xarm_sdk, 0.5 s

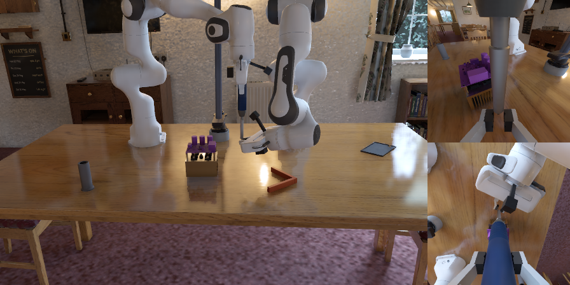R 395 130 329, 0 0 -100, 100 0 0, 32. L 399 137 130, -41 -88 -23, -91 42 0, 13. Camera 1678 177 585, -93 -12 -34, -11 99 -4
right.set_servo_cartesian([395.2, 130.1, 329.2, -179.9, 0.1, 90.1])
right.set_gripper_position(342)
left.set_servo_cartesian([399.2, 137.0, 130.5, 179.6, -76.7, -114.7])
left.set_gripper_position(136)

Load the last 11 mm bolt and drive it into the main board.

right.set_servo_cartesian([395.2, 130.3, 332.5, -180.0, 0.0, 90.1])
right.set_gripper_position(0)
left.set_servo_cartesian([405.6, 154.8, 133.4, 176.6, -76.4, -111.3])
